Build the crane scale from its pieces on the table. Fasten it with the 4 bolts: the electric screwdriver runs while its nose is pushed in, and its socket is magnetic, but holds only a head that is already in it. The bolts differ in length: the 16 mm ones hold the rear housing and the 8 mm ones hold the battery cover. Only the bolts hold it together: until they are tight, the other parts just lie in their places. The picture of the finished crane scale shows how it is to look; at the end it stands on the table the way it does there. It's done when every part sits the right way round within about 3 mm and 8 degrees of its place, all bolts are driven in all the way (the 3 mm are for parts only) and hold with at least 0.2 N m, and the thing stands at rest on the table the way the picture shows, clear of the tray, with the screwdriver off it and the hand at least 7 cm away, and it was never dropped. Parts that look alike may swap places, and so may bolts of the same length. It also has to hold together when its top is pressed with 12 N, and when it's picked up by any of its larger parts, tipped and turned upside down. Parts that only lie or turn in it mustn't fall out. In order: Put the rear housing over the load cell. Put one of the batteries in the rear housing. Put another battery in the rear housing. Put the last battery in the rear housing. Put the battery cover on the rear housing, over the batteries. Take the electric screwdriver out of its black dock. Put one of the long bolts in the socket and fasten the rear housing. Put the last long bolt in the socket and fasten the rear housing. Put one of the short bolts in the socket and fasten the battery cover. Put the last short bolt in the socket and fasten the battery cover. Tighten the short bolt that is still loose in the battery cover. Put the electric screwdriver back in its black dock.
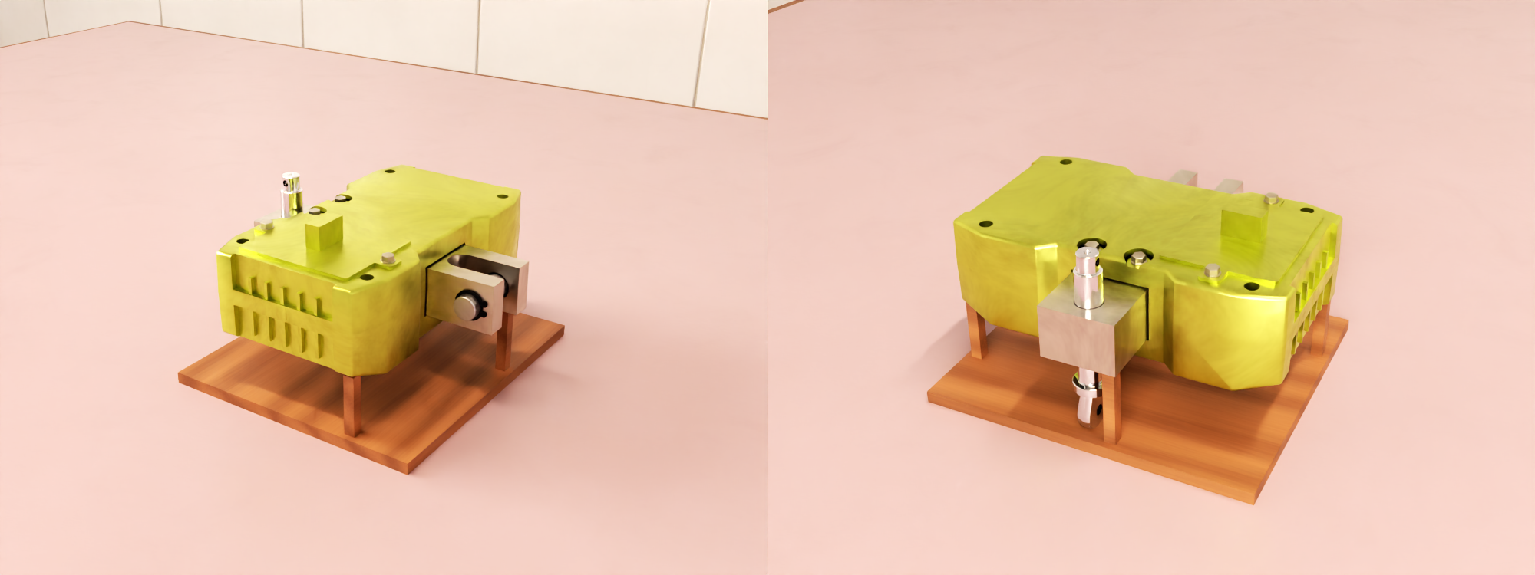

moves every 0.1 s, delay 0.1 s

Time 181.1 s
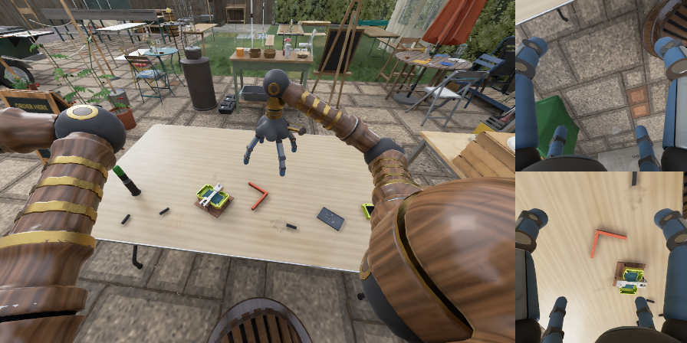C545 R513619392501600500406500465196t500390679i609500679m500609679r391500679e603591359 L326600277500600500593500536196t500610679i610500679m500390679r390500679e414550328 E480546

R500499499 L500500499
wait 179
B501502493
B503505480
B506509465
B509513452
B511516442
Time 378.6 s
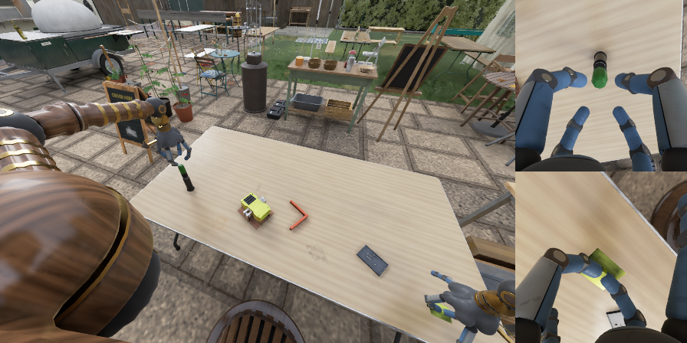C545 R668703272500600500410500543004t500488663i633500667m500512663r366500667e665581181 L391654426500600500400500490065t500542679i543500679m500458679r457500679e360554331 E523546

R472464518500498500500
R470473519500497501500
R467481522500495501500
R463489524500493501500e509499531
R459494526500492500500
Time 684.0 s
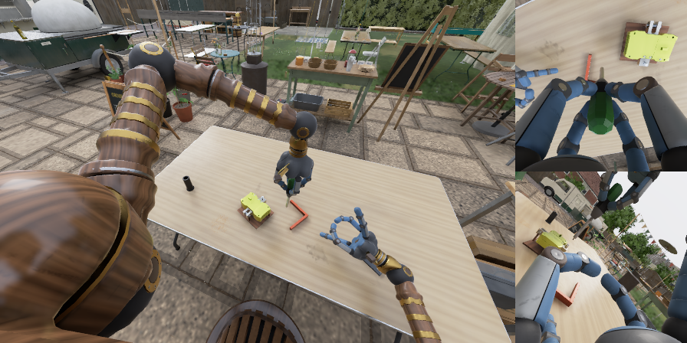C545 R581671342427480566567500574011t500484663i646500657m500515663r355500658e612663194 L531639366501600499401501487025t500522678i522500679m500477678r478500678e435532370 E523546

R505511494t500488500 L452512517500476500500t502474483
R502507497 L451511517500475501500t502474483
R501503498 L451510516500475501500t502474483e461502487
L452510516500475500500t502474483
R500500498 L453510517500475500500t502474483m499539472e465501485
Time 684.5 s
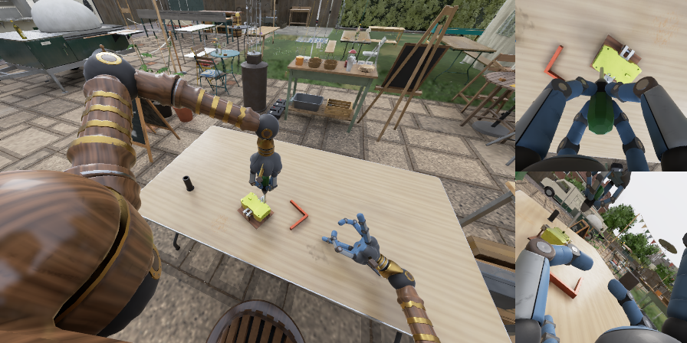C545 R584675339427480565567500574039t500471663i646500657m500529663r354500657e611663194 L505646375501600499418501443025t500522678i522500679m500477678r478500678e410536365 E523546

L454510518500476501500t502474483
L459510516500478501500t502474483e473502487
L468510512500483500500t502474483
L479509507500489500500t502474483e488503494
L490510502500494500500t502474483
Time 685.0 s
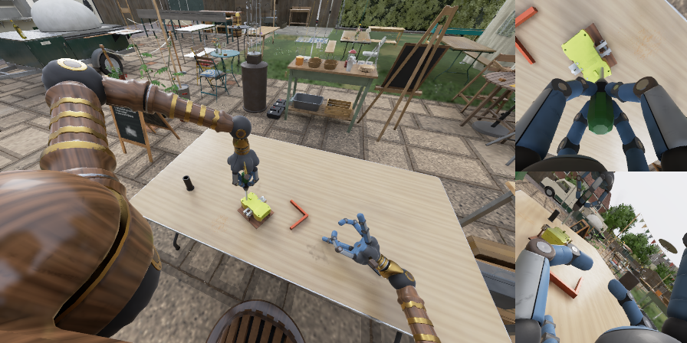C545 R584675339427480565567500574040t500470663i646500657m500530663r354500657e611663194 L484652384502600499446500416025t500522678i522500679m500477678r478500678e393537357 E523546

L497509500t502474483
Lt502474483
Lt502474483
Lt502474483
Lt502474483
Lt502474483
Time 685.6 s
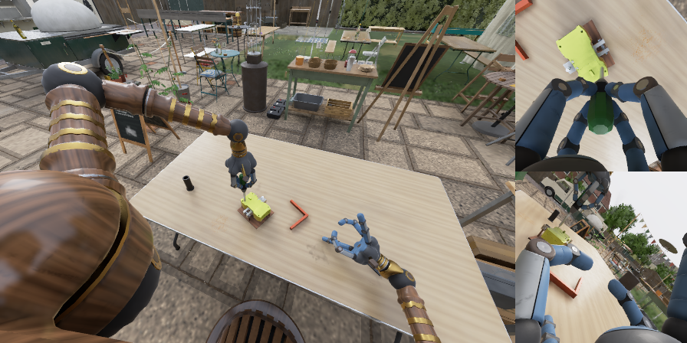C545 R584675339427480565567500574040t500470663i646500657m500530663r354500657e611663194 L482655384502600499449500414025t500522678i522500679m500477678r478500678e392539357 E523546

Lt502474483
Lt502474483
Lt502474483
Lt502474483
Lt502474483
Lt502474483
Lt502474483
Lt502474483
Lt502474483
Lt502474483
Lt502474483
Lt502474483
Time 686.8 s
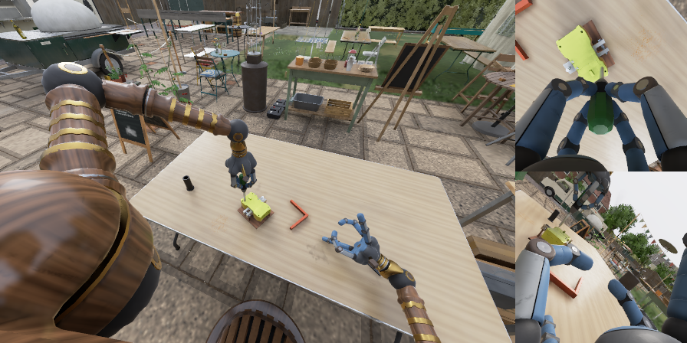C545 R584675339427480565567500574040t500470663i646500657m500530663r354500657e611663194 L482655384502600499449500414025t500522678i522500679m500477678r478500678e392539357 E523546

Lt502474483
Lt502474483
Lt502474483
Lt502474483
Lt502474483
Lt502474483
Lt502474483
Lt502474483
L500500498t502474483
L500502498t502474483
L500502498t502474483
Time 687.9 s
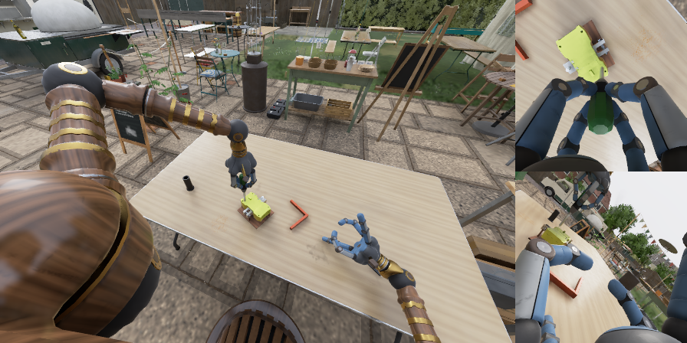C545 R584675339427480565567500574040t500470663i646500657m500530663r354500657e611663194 L482656384502600499449500414025t500522678i522500679m500477678r478500678e392539357 E523546

L500501498t502474483
L500501498t502474483
L500501498t502474483
L500501499t502474483
Lt502474483
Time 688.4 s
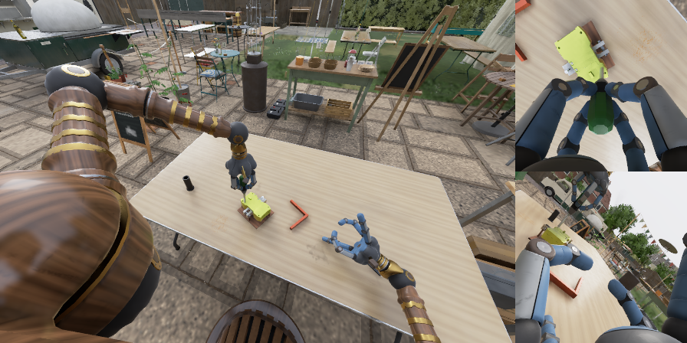C545 R584675339427480565567500574040t500470663i646500657m500530663r354500657e611663194 L482658384502600499449500414025t500522678i522500679m500477678r478500678e392540357 E523546

Lt502474483
Lt502474483
Lt502474483
Lt502474483
Lt502474483
Lt502474483
Lt502474483
Lt502474483
Lt502474483
Lt502474483
Lt502474483
Lt502474483
Lt502474483
Lt502474483
Lt502474483
Lt502474483
Lt502474483
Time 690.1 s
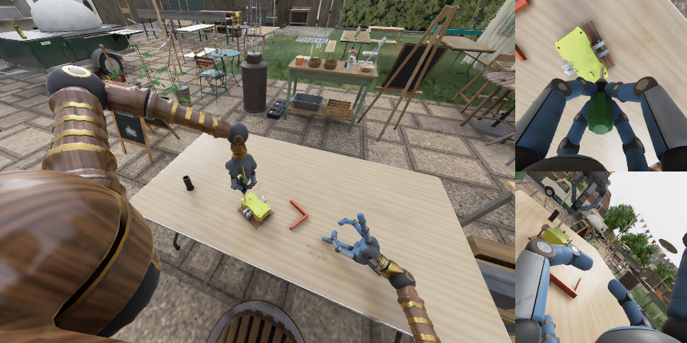C545 R584675339427480565567500574040t500470663i646500657m500530663r354500657e611663194 L482658384502600499449500414025t500522678i522500679m500477678r478500678e392541357 E523546

Lt502474483
Lt502474483
Lt502474483
Lt502474483
Lt502474483
Lt502474483
Lt502474483
Lt502474483
Lt502474483
Lt502474483i462499474
Lt502474483
Lt502474483
Lt502474483
Lt502474483i462500474
Lt502474483
Lt502474483
Lt502474483
Lt502474483
Lt502474483
Lt502474483
Lt502474483
Lt502474483
Lt502474483
Lt502474483
Lt502474483
Lt502474484
Lt502474484
Lt502474483
Lt502474483
L499498500t502474483
Lt502474483
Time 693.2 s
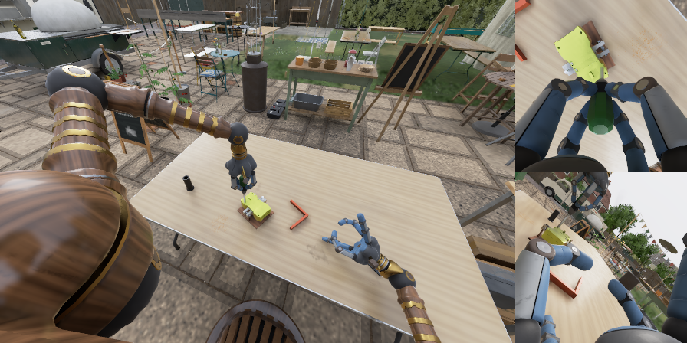C545 R584675339427480565567500574040t500470663i646500657m500530663r354500657e611663194 L482658384502600499449500414025t500522678i522500679m500477678r478500678e392541357 E523546

Lt502474483
L500499499t502474483
L500500499t502474483
Lt502474483
Lt502474483
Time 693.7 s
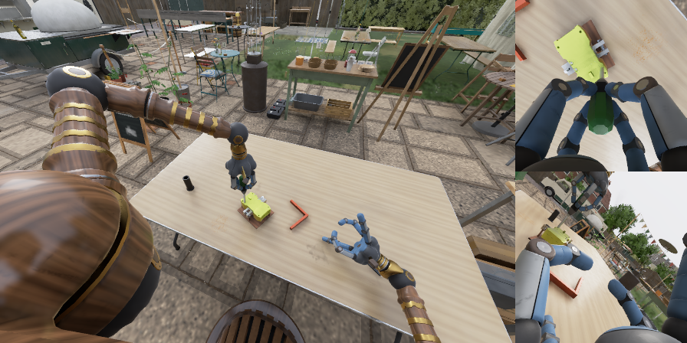C545 R584675339427480565567500574040t500470663i646500657m500530663r354500657e611663194 L482658384502600499449500414025t500522678i522500679m500477678r478500678e392541357 E523546

Lt502474483
Lt502474483
Lt502474483
Lt502474483
Lt502474483
Lt502474483
Lt502474483
Lt502474483
Lt502474483
Lt502474483
Lt502474483
Lt502474483
Lt502474483
Lt502474483
Lt502474483
Lt502474483
Lt502474483
Lt502474483
Lt502474483
Lt502474483r539499472
Lt502474483
Lt502474483
Lt502474483
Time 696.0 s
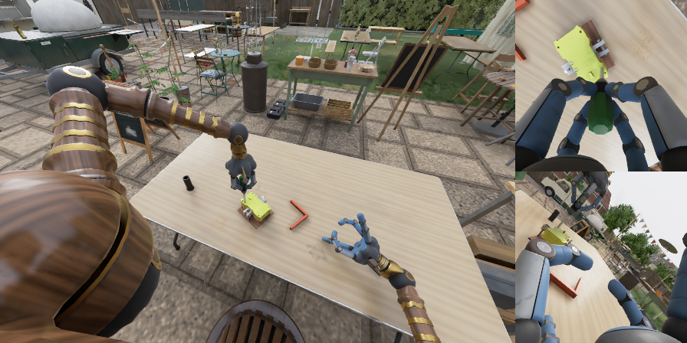C545 R584675339427480565567500574040t500470663i646500657m500530663r354500657e611663194 L482658384502600499449500414025t500522678i522500679m500477678r478500678e392541357 E523546

Lt502474483
Lt502474483
L500499499t502474483
L500500499t502474483
L500502499t502474483
L499503499t502474484
L499503499t502474484
Lt502474484
Lt502474484
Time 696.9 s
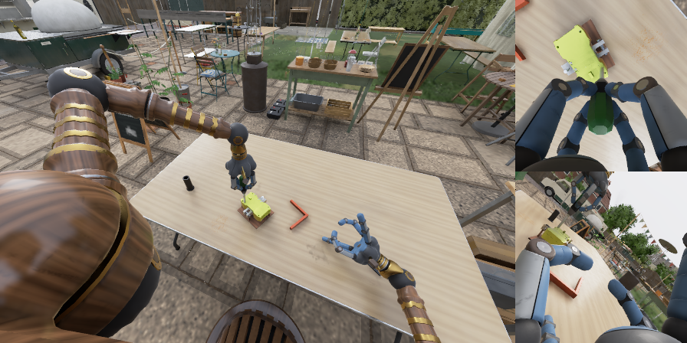C545 R584675340427480565567500574040t500470663i646500657m500530663r354500657e611663194 L482659385502600500449500414025t500522678i522500679m500477678r478500678e392542358 E523546

Lt502474484
L500502498t502474484
Lt502474484
Lt502474484
L499502499t502474484
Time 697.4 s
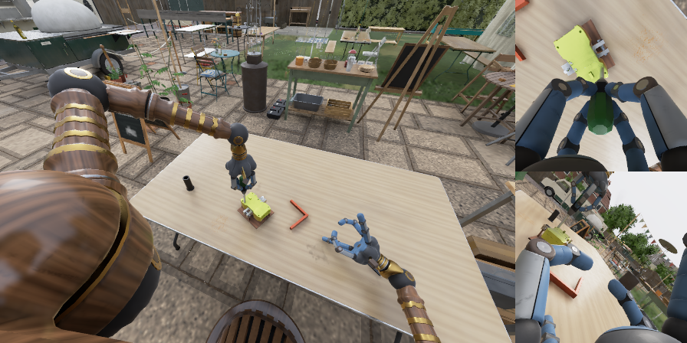C545 R584675340427480565567500574040t500470663i646500657m500530663r354500657e611663194 L482659385502600500449500414025t500522678i522500679m500477678r478500678e392542358 E523546

Lt502474484
L500502499t502474484
Lt502474484
L500501498t502474484
L500500498t502474484
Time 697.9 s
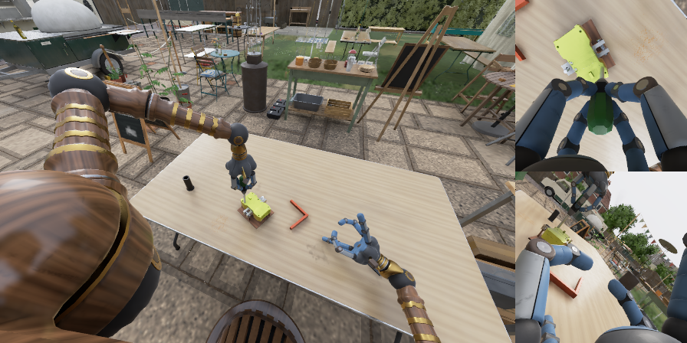C545 R584675340427480565567500574040t500470663i646500657m500530663r354500657e611663194 L482659385502600499449500414025t500522678i522500679m500477678r478500678e392542358 E523546

L500499498t502474484
L500499498t502474484e503498501
Lt502474484
Lt502474484
Lt502474484
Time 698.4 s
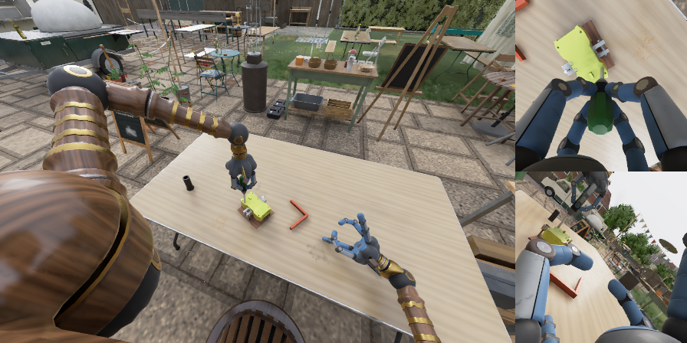C545 R584675339427480565567500574040t500470663i646500657m500530663r354500657e611663194 L482659384501600499449500414025t500522678i522500679m500477678r478500678e392541358 E523546

Lt502474483r539500472
Lt502474483
Lt502474484
Lt502474484
Lt502474484
Lt502474483
Lt502474483
Lt502474483
Lt502474484
Lt502474484
Lt502474484
Lt502474483
Lt502474483
Lt502474483
Lt502474484
Lt502474484
Lt502474484
Lt502474483
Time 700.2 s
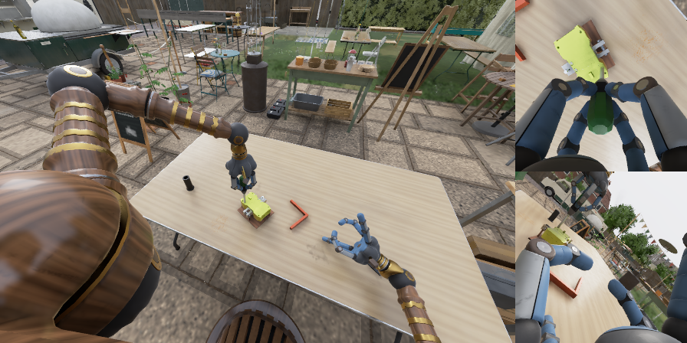C545 R584675339427480565567500574040t500470663i646500657m500530663r354500657e611663194 L482659384501600499449500414025t500522678i522500679m500477678r478500678e392540358 E523546

Lt502474483
Lt502474483
Lt502474484
Lt502474484
Lt502474484
Lt502474483
Lt502474483
Lt502474483
Lt502474484
Lt502474484
Lt502474484
Lt502474483
Lt502474483
Lt502474483
Lt502474484
Lt502474484
Lt502474484
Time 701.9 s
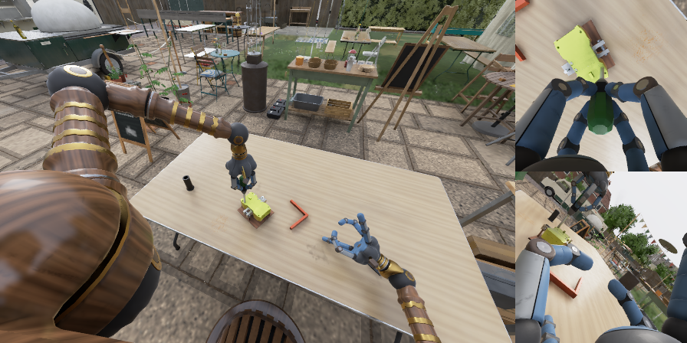C545 R584675339427480565567500574040t500470663i646500657m500530663r354500657e611663194 L482659384501600499449500414025t500522678i522500679m500477678r478500678e392540358 E523546

Lt502474483
Lt502474483
Lt502474483
Lt502474484
Lt502474484
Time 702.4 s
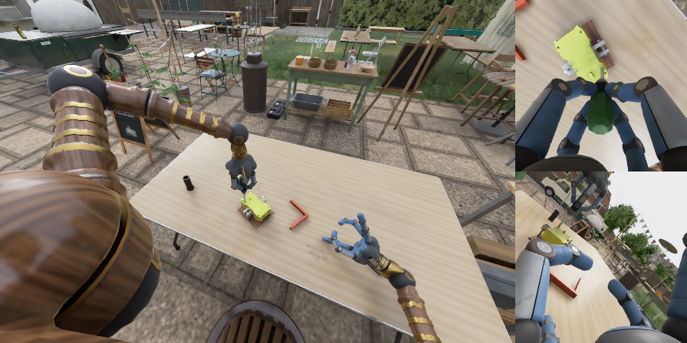C545 R584675339427480565567500574040t500470663i646500657m500530663r354500657e611663194 L482659384501600499449500414025t500522678i522500679m500477678r478500678e392540358 E523546

Lt502474484
Lt502474483
L499501500t502474483
L499502500t502474483
L499503499t502474484
